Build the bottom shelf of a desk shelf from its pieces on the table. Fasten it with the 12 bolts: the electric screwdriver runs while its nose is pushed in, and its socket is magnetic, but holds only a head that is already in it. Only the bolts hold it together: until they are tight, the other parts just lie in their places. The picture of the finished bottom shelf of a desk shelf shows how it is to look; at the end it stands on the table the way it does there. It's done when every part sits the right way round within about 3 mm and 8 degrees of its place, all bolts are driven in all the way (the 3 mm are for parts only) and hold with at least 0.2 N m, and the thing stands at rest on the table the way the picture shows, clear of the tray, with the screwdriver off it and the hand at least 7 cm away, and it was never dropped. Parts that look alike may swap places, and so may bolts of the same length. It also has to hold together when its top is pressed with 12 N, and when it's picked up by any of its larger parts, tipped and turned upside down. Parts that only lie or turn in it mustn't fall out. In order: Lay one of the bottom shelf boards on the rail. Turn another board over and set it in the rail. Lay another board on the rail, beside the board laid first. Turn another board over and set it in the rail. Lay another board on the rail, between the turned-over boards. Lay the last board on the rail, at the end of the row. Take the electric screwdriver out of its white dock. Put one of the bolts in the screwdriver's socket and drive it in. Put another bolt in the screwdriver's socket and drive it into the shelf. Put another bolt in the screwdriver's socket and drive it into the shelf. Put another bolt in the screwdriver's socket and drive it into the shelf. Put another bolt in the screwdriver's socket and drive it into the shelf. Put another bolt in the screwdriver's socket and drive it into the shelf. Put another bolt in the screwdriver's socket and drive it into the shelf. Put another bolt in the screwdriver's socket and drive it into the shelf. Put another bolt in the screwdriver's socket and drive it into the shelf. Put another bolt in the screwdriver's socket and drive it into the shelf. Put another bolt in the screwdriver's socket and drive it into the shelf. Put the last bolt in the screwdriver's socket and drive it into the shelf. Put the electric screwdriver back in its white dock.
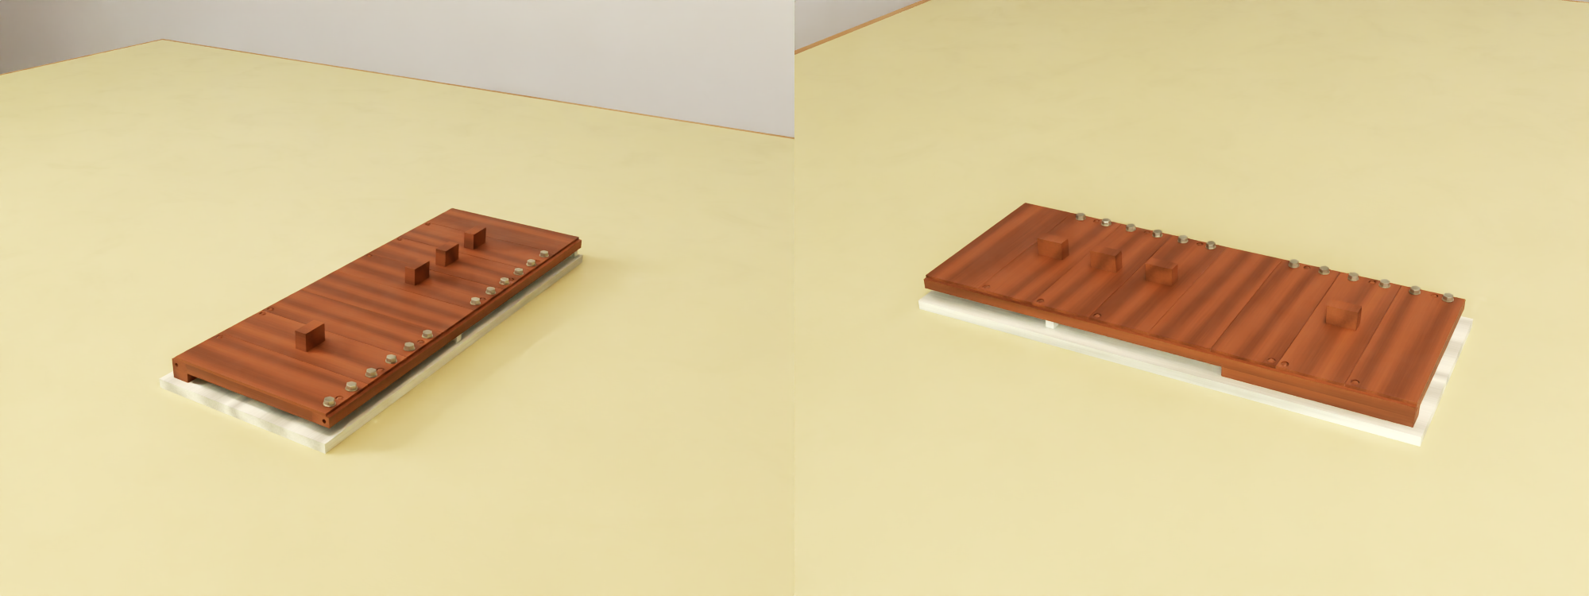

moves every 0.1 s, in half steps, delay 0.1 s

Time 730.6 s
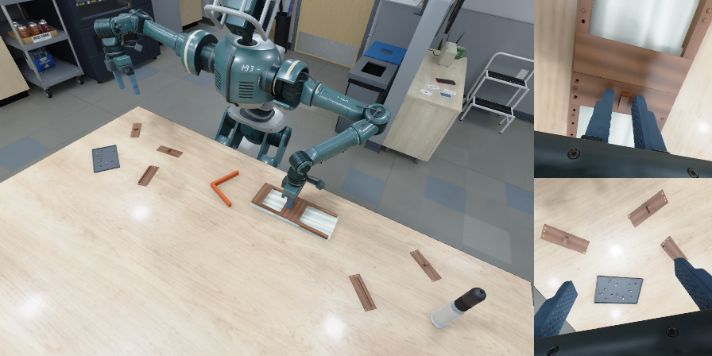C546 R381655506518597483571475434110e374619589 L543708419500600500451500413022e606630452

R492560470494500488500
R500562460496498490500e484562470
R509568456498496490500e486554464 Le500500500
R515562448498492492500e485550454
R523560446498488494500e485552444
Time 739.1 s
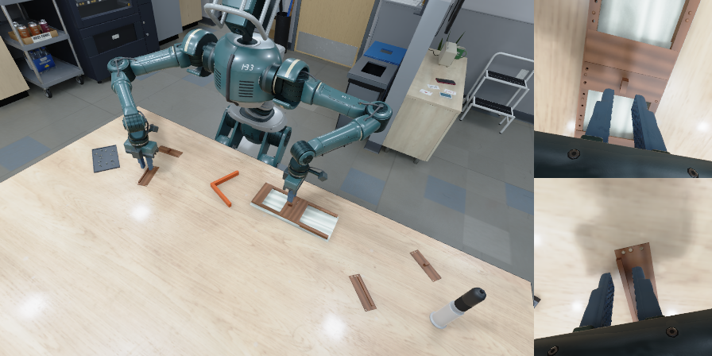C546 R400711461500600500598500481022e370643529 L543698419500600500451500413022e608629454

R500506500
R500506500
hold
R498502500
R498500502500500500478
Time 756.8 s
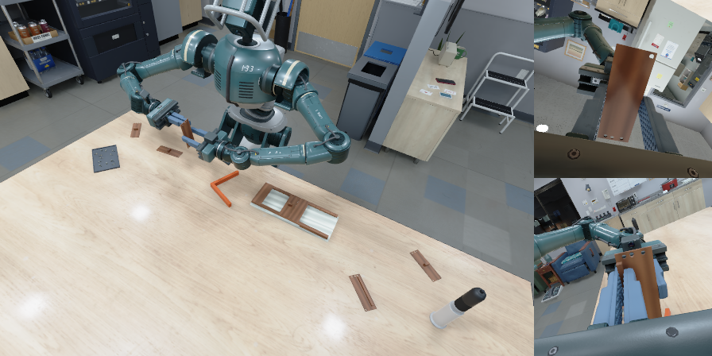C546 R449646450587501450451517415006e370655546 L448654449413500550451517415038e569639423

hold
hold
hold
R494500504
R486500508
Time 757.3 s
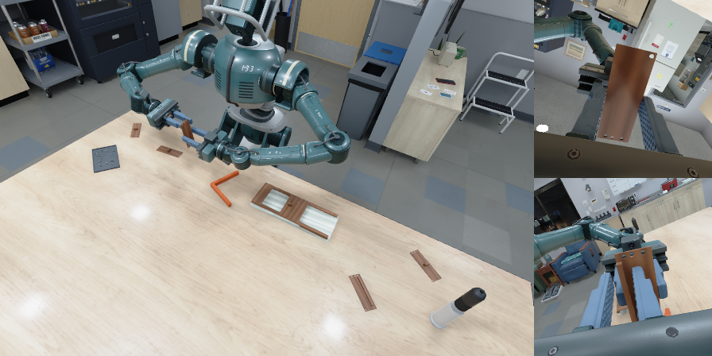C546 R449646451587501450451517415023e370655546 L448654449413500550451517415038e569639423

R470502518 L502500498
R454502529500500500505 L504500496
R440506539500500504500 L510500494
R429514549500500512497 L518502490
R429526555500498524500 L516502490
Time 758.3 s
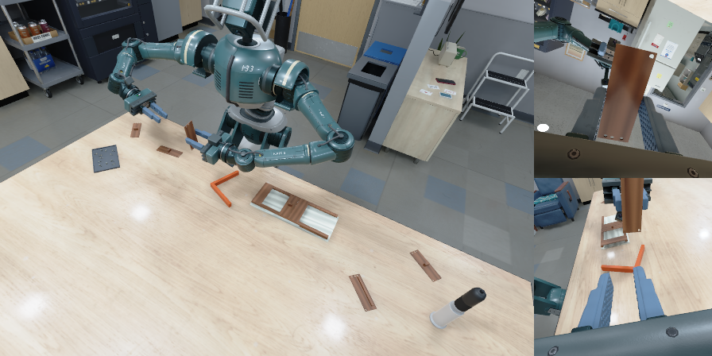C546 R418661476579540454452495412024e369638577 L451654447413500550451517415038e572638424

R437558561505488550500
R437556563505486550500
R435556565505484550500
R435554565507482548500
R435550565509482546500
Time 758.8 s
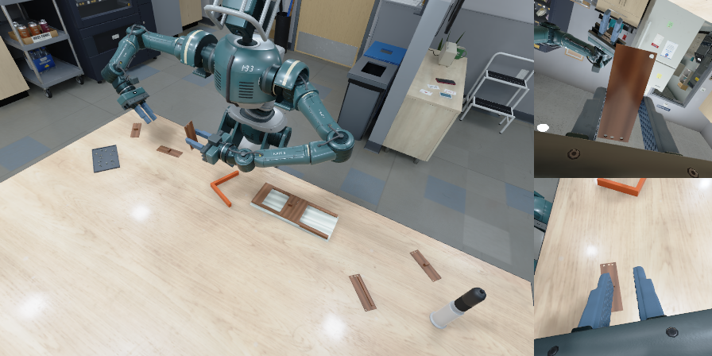C546 R400676494558574467471481406024e373628587 L451654447413500550451517415038e572638424

R435548567509480546500
R435550569511478546500
R433552569513478544500
R433552569515478542500
R433548571517476542500e514484518
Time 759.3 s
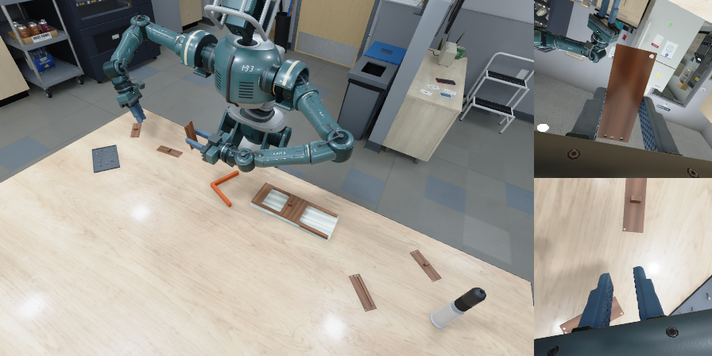C546 R384689510530594482495483402024e376622593 L451654447413500550451517415038e572638424

R433546569518476540500
R435544565518478538500
R451540547514484528500
R476534522508492516500
R490524506
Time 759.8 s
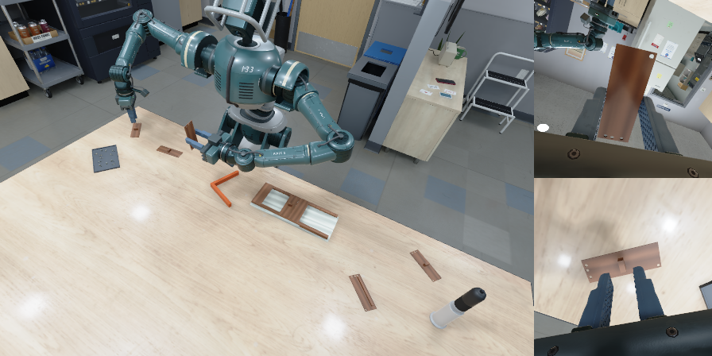C546 R369702526500600500517500401024e379618596 L451654447413500550451517415038e572639424

hold
R500502500500500500500
hold
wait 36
R500510500
R500524498
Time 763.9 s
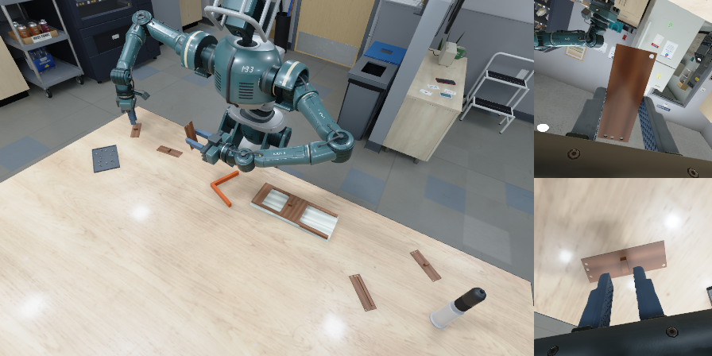C546 R368703527499600500517500401024e378619595 L451654447413500550451517415038e572639424

R498534498
R498536498
R500530498
R500520498
R500512500
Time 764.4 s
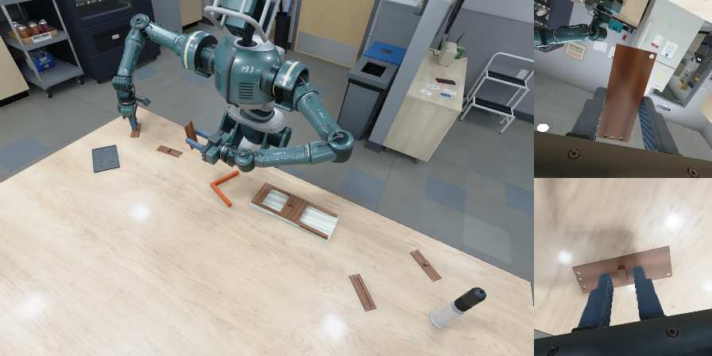C546 R368711526499600500517500402024e376623593 L451654447413500550451517415038e572639424

R500506500
hold
hold
R500500500500500500476
hold
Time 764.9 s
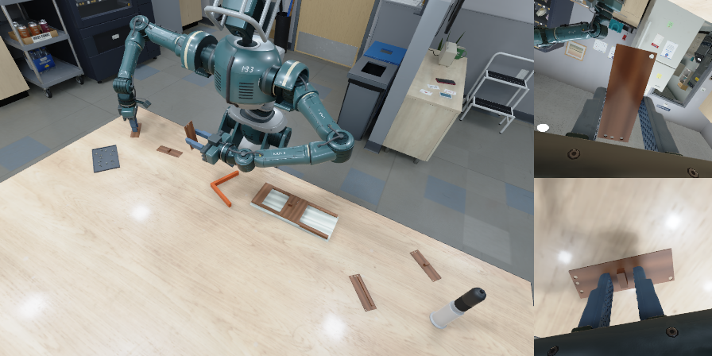C546 R368713526499600500517500401021e376623592 L451654447413500550451517415038e572639424

hold
hold
hold
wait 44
R500498500
R500492500
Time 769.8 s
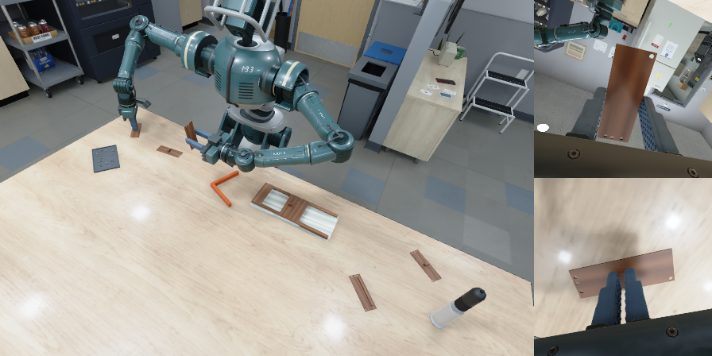C546 R368712526499600500517500401007e376623592 L451654447413500550451517415038e572639424

R500482500
R500466500
R500452500
R500444498
R500446500
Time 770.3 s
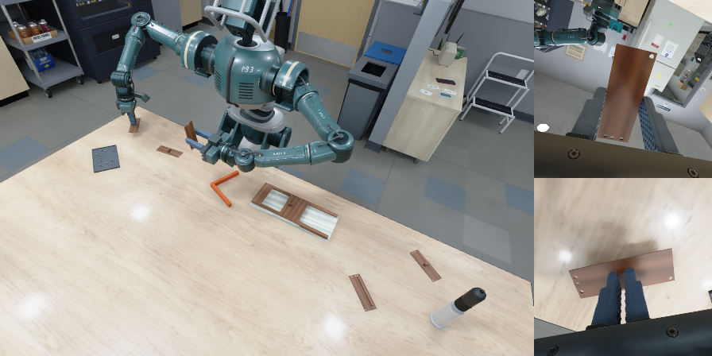C546 R368704526499600500517500401007e378620594 L451654447413500550451517415038e572639424

R500460500
R500474500
hold
hold
R500500500
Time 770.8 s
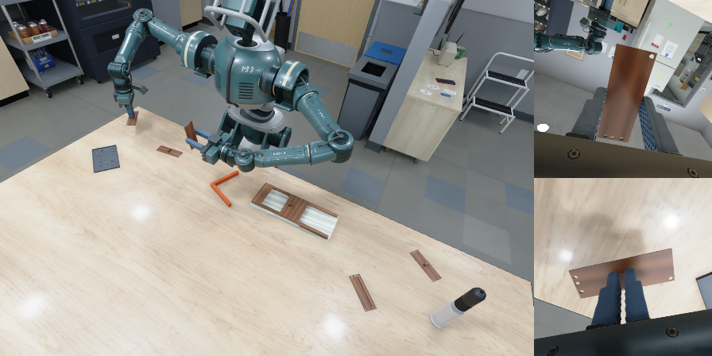C546 R368696526499600500517500401007e380617596 L451654447413500550451517415038e572639424

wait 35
B500502500
B500505500
B500509500
B500511500
B500513500
B500516500
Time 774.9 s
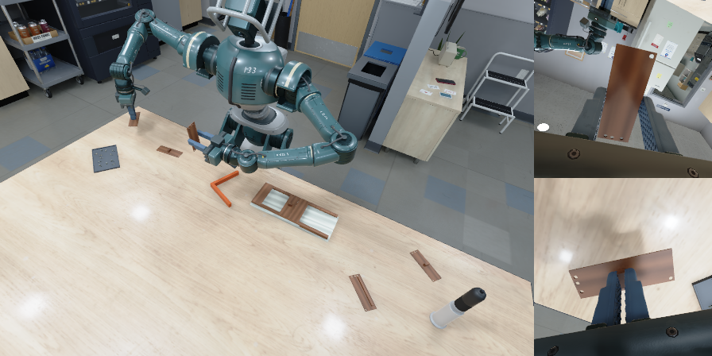C546 R371696524499600500517500401007e384617594 L454654445413500550451517415038e576639422

B500519500
B500521500
B500523500
B500525500
B500527500
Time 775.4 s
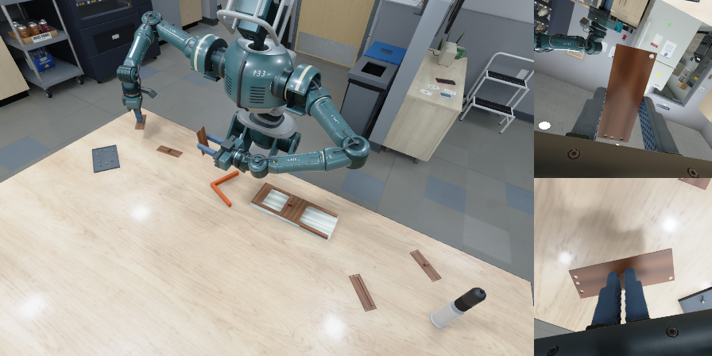C546 R381696518499600500517500401007e394617588 L464654439413500550451517415038e586639416

B500528500
B500530499
B500532499
B500534500
B500536500
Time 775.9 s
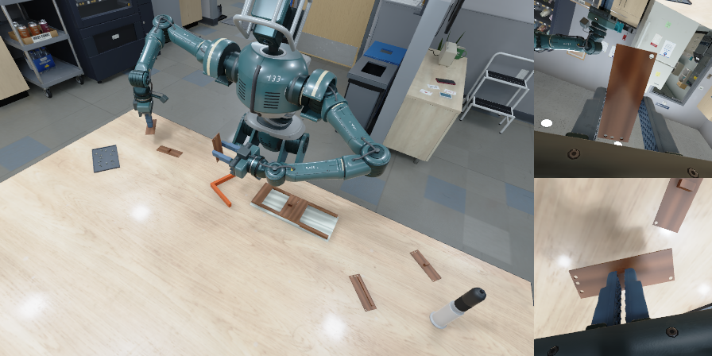C546 R395696510499600500517500401007e409617580 L478654431414500550450517415038e601639407

B499537500
B499537500
B500538500
B500539500
B500539500
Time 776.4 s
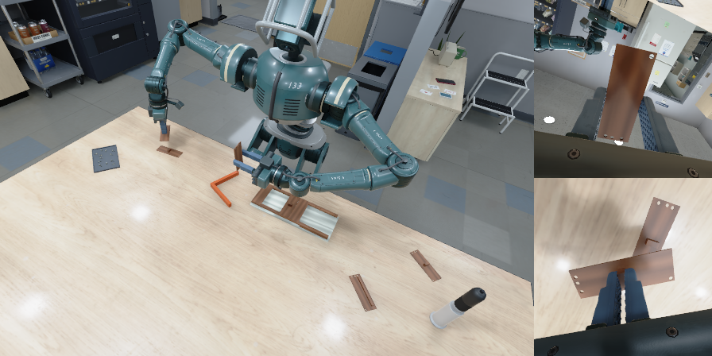C546 R413696500499600500517500401007e427617569 L496654421414500550450517415038e619639397

B500540500
B500540500
B500540499
B500539499
B500538500
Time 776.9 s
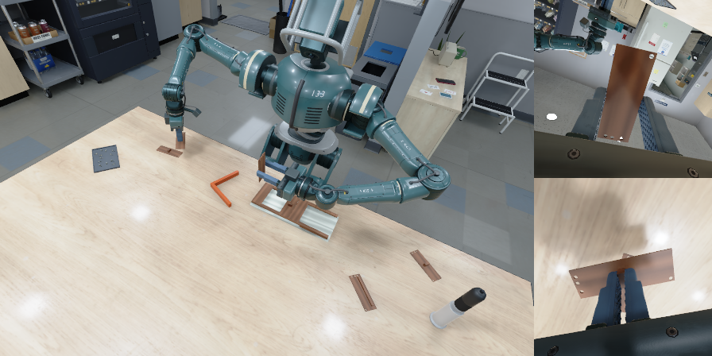C546 R432696489499600500517500401007e446617559 L515654410414500550450517415038e638639386

B500538500
B500538500
B500536500
B500535500
B500533500
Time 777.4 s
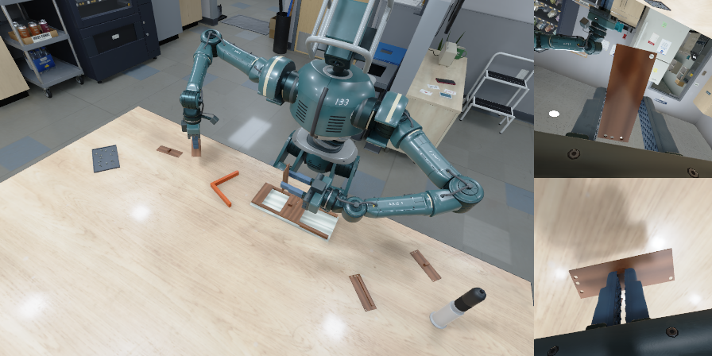C546 R450696479499600500517500401007e463617548 L533654400414500550450517415038e655639376

B500532500
B500531500
B500529500
B499527500
B499525500
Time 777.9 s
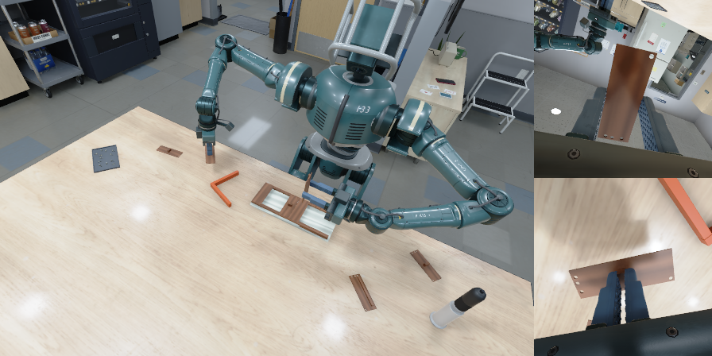C546 R464696470499600500517500401007e477617540 L547654391414500550450517415038e669639368

B500522499
B500520499
B500518500
B500515500
B500513500
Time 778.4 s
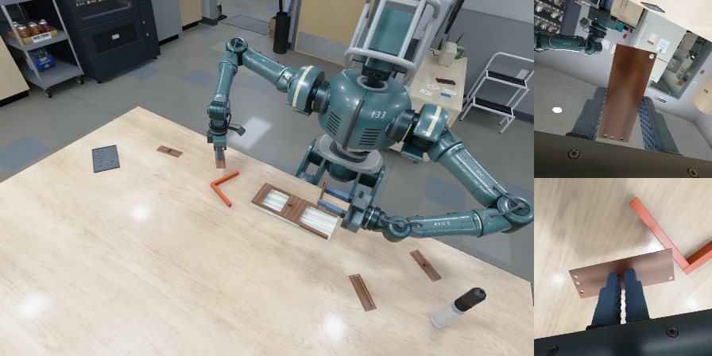C546 R474696466499600500517500401007e485617536 L556654386414500551450517415038e677639363

L498500500 B500510500
B500508500
B500505500
hold
hold
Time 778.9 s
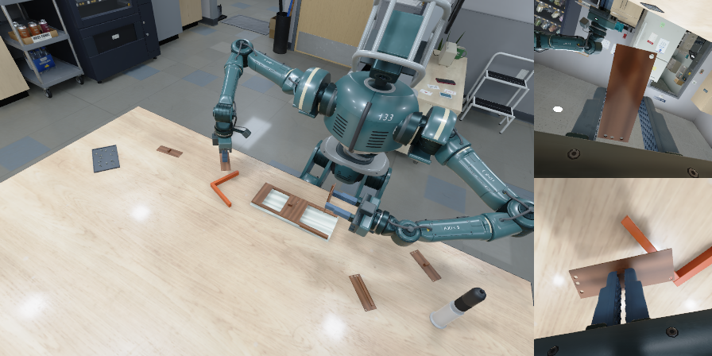C546 R478696463499600500517500401007e490617533 L561654383414500551450517415038e682639360

hold
hold
hold
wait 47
L500504502496500500500
L502508504488500498500
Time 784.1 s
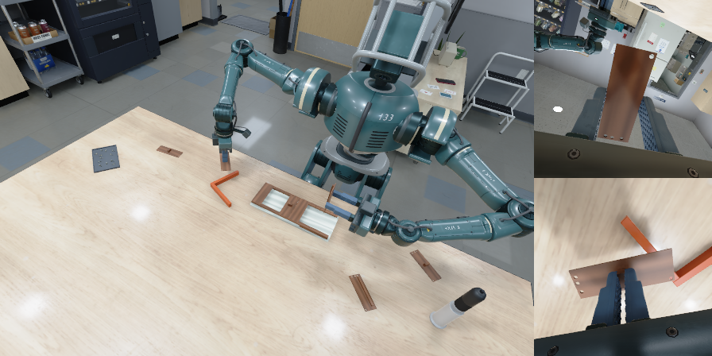C546 R478696463499600500517500401007e490617533 L561655384414501551450516415038e682639360

L504516506476500496500
L506526510462500492500
L508536514450504489500
L510542516442508487500
L512544518440512485500
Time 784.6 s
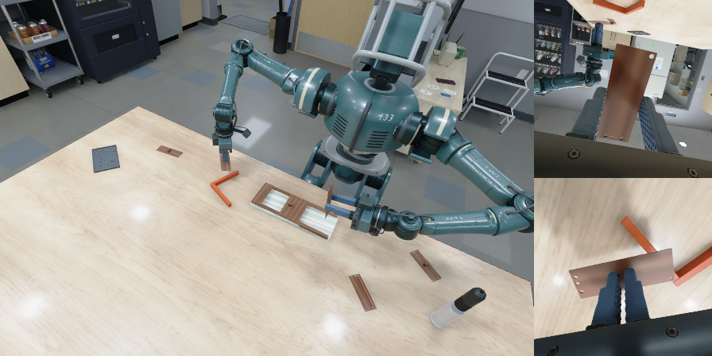C546 R478696463499600500517500401007e490617533 L562663387416526548448486416038e681629360

L514546518440514485500
L514546518440518483500e460408498
L514546516442522483500
L514546516444524481500
L514546516446526479500e412384519
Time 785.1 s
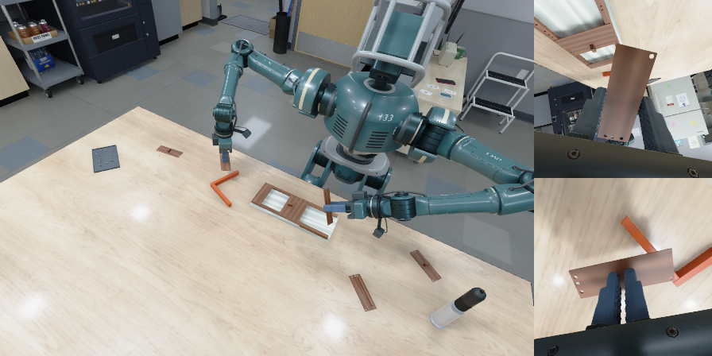C546 R478696463499600500517500401007e490617533 L566674391428558539433457440038e674611359

L514544514448530479500
L516542512450532477500
L518542514452536475500
L516540516456538475500e383428563
L516540516458540473500e389448565
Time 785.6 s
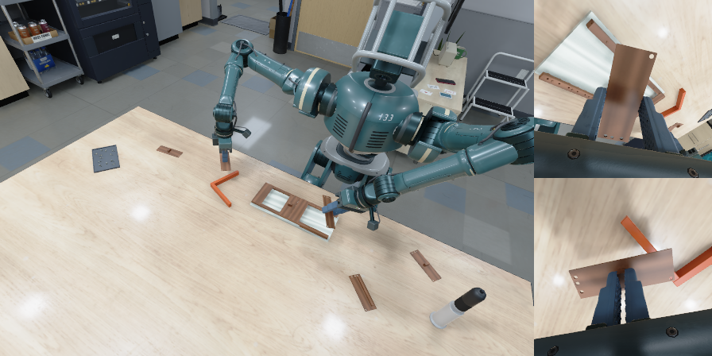C546 R478696463499600500517500401007e490617533 L570686395453585522412455486038e647583369

L518540516460540472500
L518538516464542470500
L516536514466544468500
L516536514472542468500
L516536512478536472500e438520525
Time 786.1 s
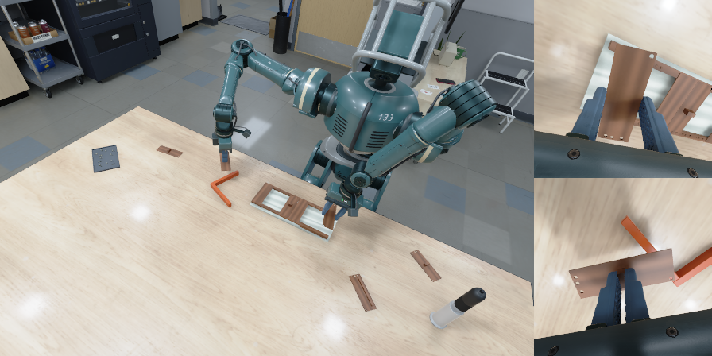C546 R478696463499600500517500401007e490617533 L575696398485599502407485535038e619575386

L512536508486524480500e456528505
L506536502494512490500e470530494
L504530500e484526488
L500520500e492518488
L500510500
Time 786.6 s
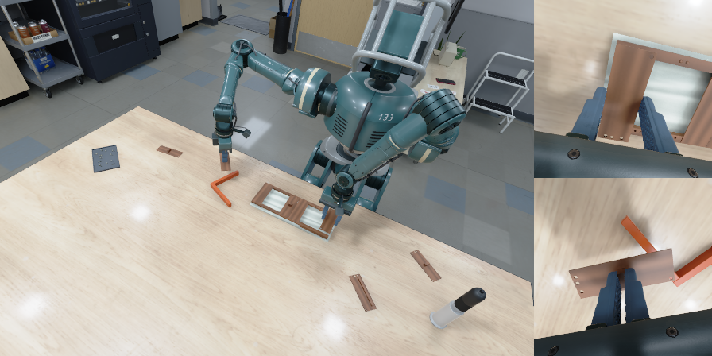C546 R478696463499600500517500401007e490617533 L577705400497600495413500549038e607582388

hold
L500500500
hold
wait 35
L500504500e500506492
L500508500e500512488
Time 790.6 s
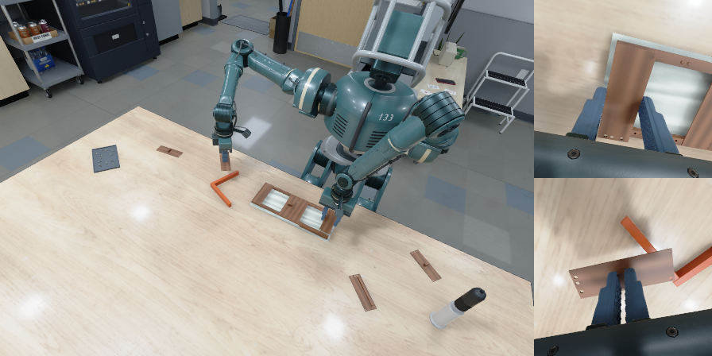C546 R478696463499600500517500401007e490617533 L577706400497600495413500549038e607583388

L500510500e500514488
L500508500e500512488
L500506500e502512486
Le504512486
L500502502e506510488
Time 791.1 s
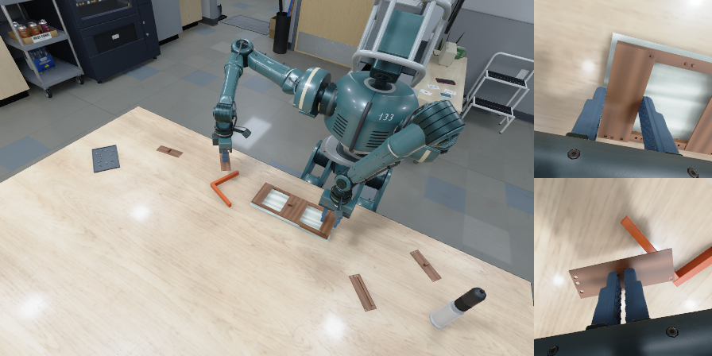C546 R478696463499600500517500401007e490617533 L577708400497600495413500549038e607586383

Le506510488
L502502502e508512484
L502502502502500498500
L502502502504500498500e512516476
L500504502504500498500e516520472
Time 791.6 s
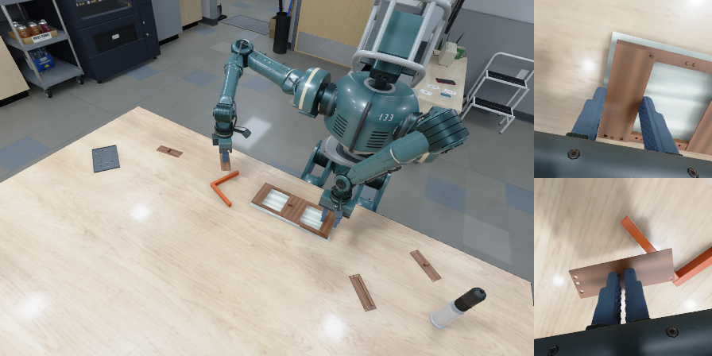C546 R478696463499600500517500401007e490617533 L577709400498600497413500549038e610589379

L500504500504500498500
L500504500504500498500e512520478
L498502502e510520478
L500504500
L500504500e508516488
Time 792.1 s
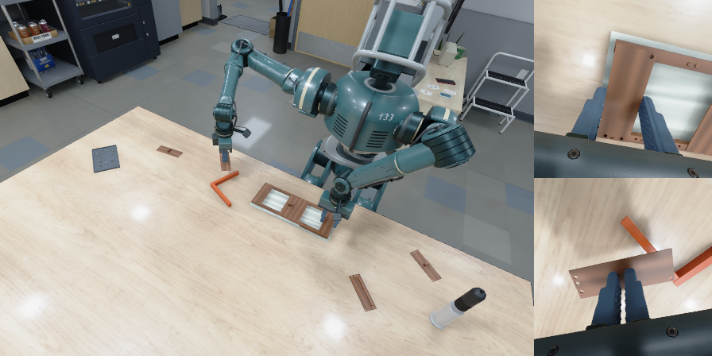C546 R478696463499600500517500401007e490617533 L577710400499600499413500549038e613594373

L500504500500500498514
L500502500502500498510
hold
hold
hold
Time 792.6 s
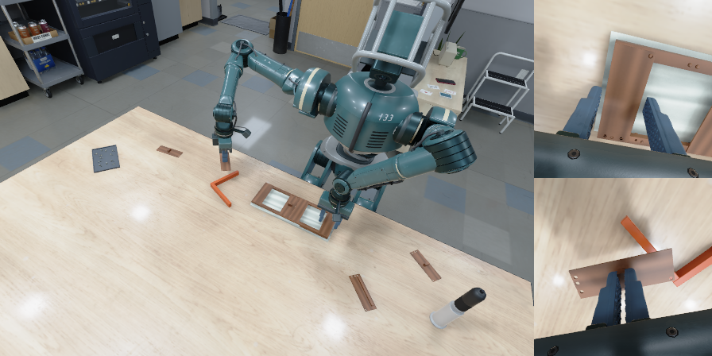C546 R478696463499600500517500401007e490617533 L577710400500600500413500549048e614596372

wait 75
R506498496500502500500 L502490500e512504490
R514494490500504500500 L502478500500500500474e528504480
R528490480500510500500 L504460490500496500500
R546486469500516498500 L508444478500490500500
R563482457498520496500 L515444454500482500500
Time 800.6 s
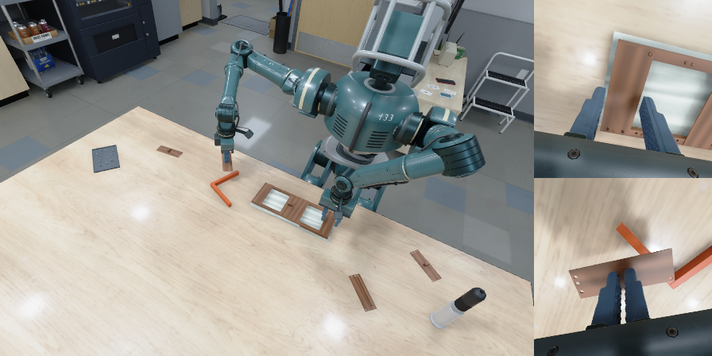C546 R483694460500600500511500401007e488620532 L578703399500600500412500547031e622593369

R571480449498524496500 L523460430500472500500e586500469
R575484445500526496500 L529476414500464500500e601534453
R577490445500526496500 L529488408500462500500e601554453
R577496445498526496500 L531494406500462500500e590552467
R577500445498526496500 L533498406498464500500e578546479
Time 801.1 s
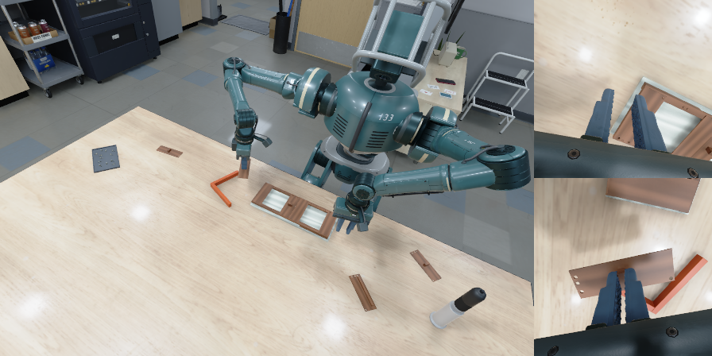C546 R502690446503600499488499401007e481636518 L585695378500600500402500519022e648601359

R577506445500528496500 L533504406498464500500e566542487
R577510445500526496500 L531512408500464500500e554544491
R579518445500526496500 L529522410500464500500
R579524445500526496500 L529530416500466500500
R571528449500524496500 L519532440500476500500e514530494
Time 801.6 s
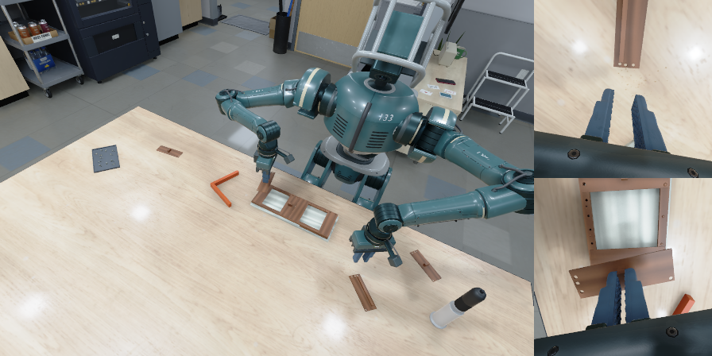C546 R523693431506600498464500407007e480657491 L593698353500600500401500485022e662611356

R559530457498520498500 L508532470498488500500e506534494
R538532474498512498500 L502522490498496500500
R518532488500506498500 L500508498
R506526496
R502520500
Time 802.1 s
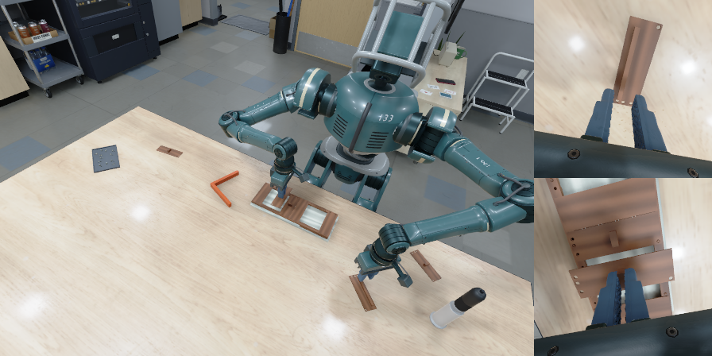C546 R534701422507600497452500412007e484665481 L595704347500600500403500477022e663616355

R500510502
R498504502
hold
hold
hold
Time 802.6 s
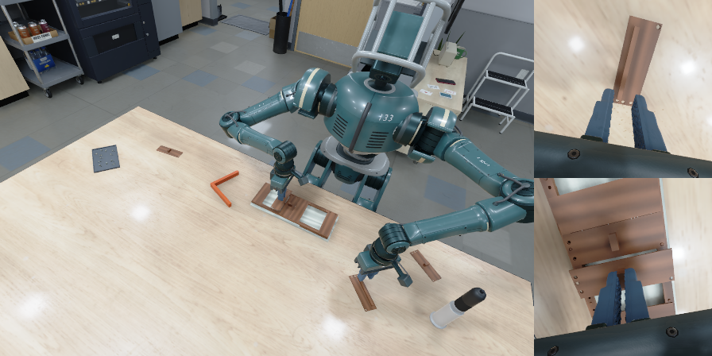C546 R534704423507600497453500412007e484666482 L595704347500600499403500477022e663616355

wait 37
R500502500
R500506500
R500512502
R500514502
R500512500
R500510500
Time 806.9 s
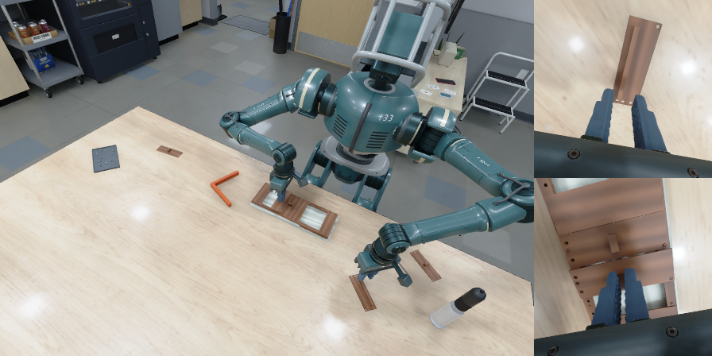C546 R534706423507600497452500412007e484666483 L595704347500600499403500477022e662616355

R500508500
R500506502
R500504502500500502500
R498504504502500502500
R498504502504502504500
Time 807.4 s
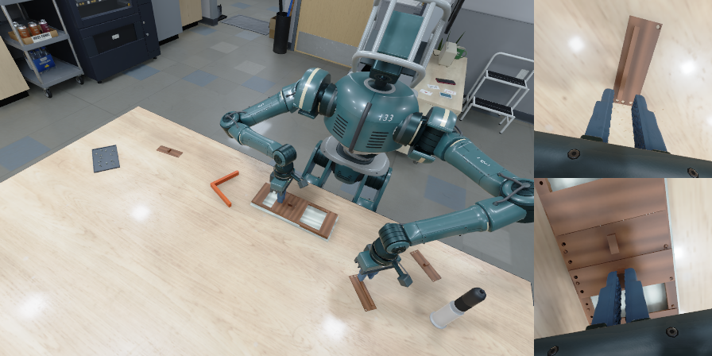C546 R534707423506600496453499412007e485667483 L595704347500600499403500477022e662616355

R498504502506502506500
R500502500504500506500
R500502500504500506500
R500502500502500506500
R500502500502500504515
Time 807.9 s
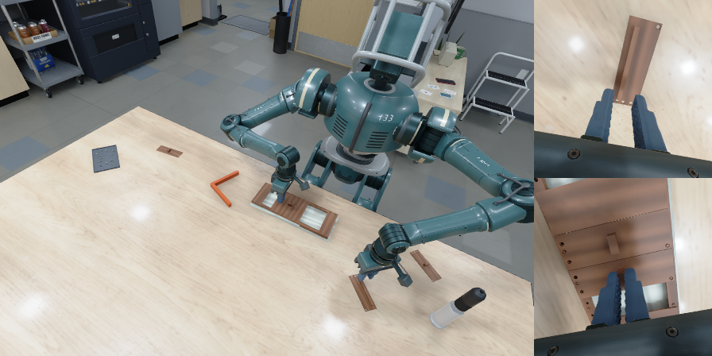C546 R534708423500600500452500412007e486668479 L595704347500600499403500477022e662616355

hold
hold
hold
hold
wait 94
R500492500e494486498 L500506500
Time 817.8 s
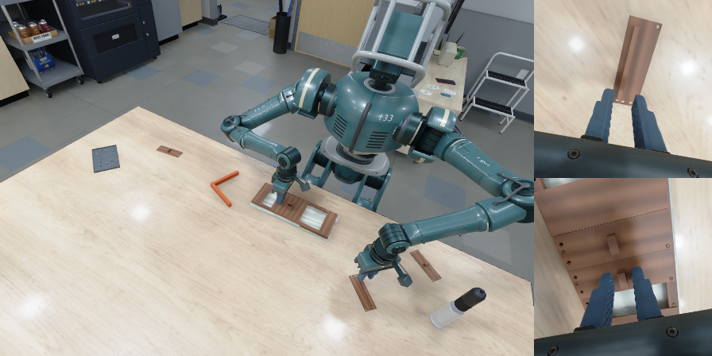C546 R534708423499600501452500412022e486668479 L595704347500600499403500477022e662616355

R500480500e488472492 L502514502
R500464500e482460486 L502524502
R502450500e478448478 L502534502
R502454500e482454480 L502534500
L502524500
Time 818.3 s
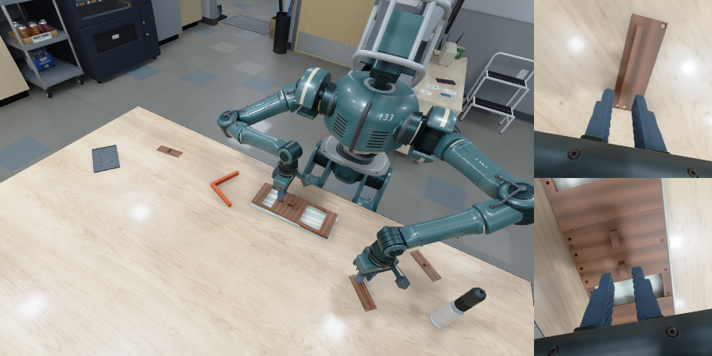C546 R534699423499600500452500412022e481657475 L596710347500600499403500477022e661619355

L500514500
R500500500 L500510500
L500508500
hold
L498502500
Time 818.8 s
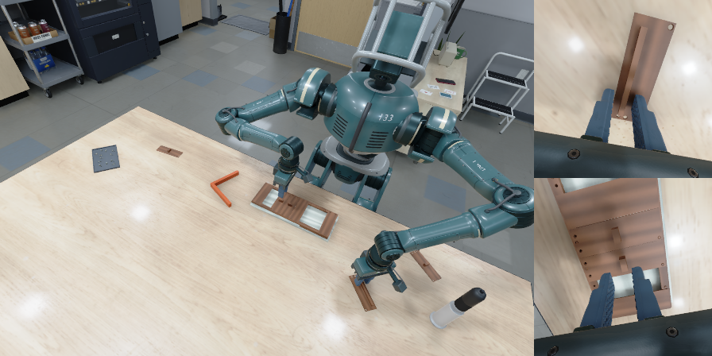C546 R535698423500600501452500412022e481657475 L596713347500600499403500477022e660621355

L498502500
L500502500500500500478
hold
hold
hold
